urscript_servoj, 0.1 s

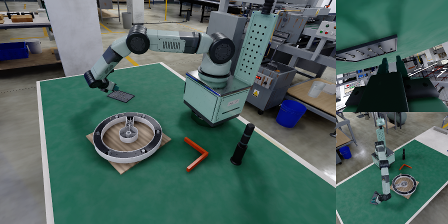R joints 28 81 -9 57 -44 69 -36, 383 -467 46, -60 -52 -61, 58 -81 11, 25. Camera 659 572 616, -45 -68 -58, -85 52 6
servoj([0.4862, 1.4196, -0.1489, 1.0031, -0.7599, 1.2092, -0.6370])
rq_move(187)

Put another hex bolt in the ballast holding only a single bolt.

servoj([0.4873, 1.4253, -0.1490, 0.9971, -0.7598, 1.2091, -0.6374])
rq_move(228)
